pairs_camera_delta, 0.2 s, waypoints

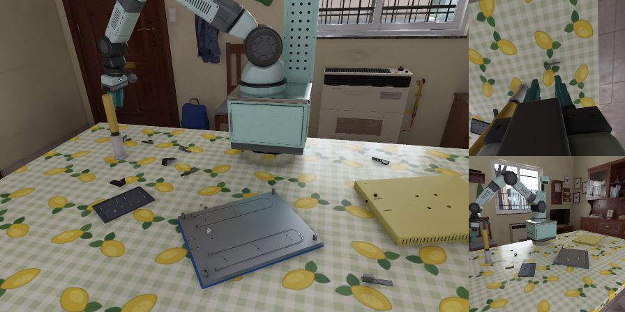R -462 -199 1193, -16 85 51, 28 -45 85, 32. Camera 1282, -4 -88 -46

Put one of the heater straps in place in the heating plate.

position x=+1 y=+47 z=+25 rotation rx=+0.0 ry=-0.2 rz=+0.1
